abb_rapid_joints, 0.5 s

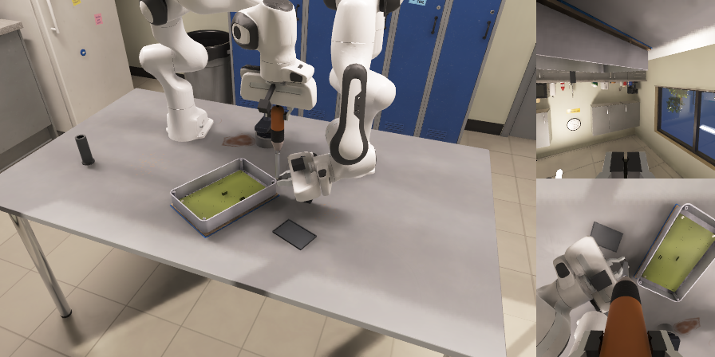R joints 29 25 36 82 -15 77 65, 431 203 377, -1 0 -100, 0 -100 0, 36. L joints 36 5 -37 163 111 73 13, 425 213 154, 41 -88 -25, 90 43 0, 3. Camera 1345 541 880, -75 -30 -59, -37 93 -1
T_ROB_R: MoveAbsJ [28.8,25.4,35.6,82.0,-14.6,77.3,64.9], vmax, fine, tool0;
T_ROB_R: g_MoveTo 36.4;
T_ROB_L: MoveAbsJ [35.8,4.8,-36.7,163.2,111.1,73.2,13.4], vmax, fine, tool0;
T_ROB_L: g_MoveTo 2.7;

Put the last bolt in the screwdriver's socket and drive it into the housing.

T_ROB_R: MoveAbsJ [28.8,25.2,35.5,82.7,-14.6,76.7,65.1], vmax, fine, tool0;
T_ROB_R: g_MoveTo 0.3;
T_ROB_L: MoveAbsJ [35.8,4.7,-36.7,163.2,111.1,73.3,13.4], vmax, fine, tool0;
T_ROB_L: g_MoveTo 0.4;
